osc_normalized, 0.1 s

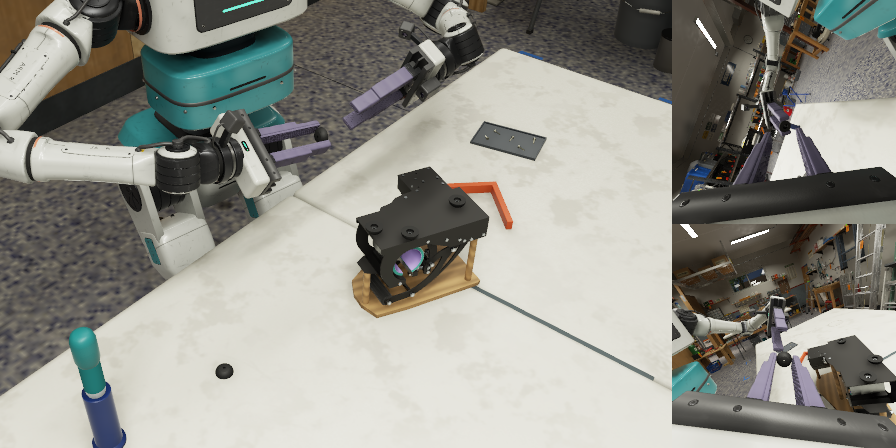R 400 -47 262, 0 98 -19, 86 -9 -49, 28. L 401 37 277, 0 -98 -19, -50 16 -85, 44. Base. Camera 1258 -737 971, -59 51 -63, 64 77 2

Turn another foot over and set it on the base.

[-0.026, 0.041, 0.055, 0.095, -0.001, -0.001, 0.61, -0.031, 0.014, 0.024, -0.086, -0.001, 0.003, 0.32, 0.000, 0.000, 0.000]
